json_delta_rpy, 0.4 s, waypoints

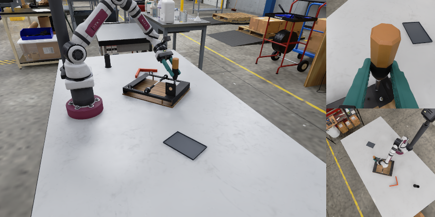R 447 -61 167, 22 -80 -55, -96 -26 0, 30. Camera 53 -998 575, 29 81 -52, 94 -33 1

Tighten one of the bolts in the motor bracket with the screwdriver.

{"arm": {"position": {"x": 0.2, "y": 1.3, "z": -3.4}, "rotation": {"roll": 0.3, "pitch": 0.1, "yaw": 0.0}, "grip": 0.00}}
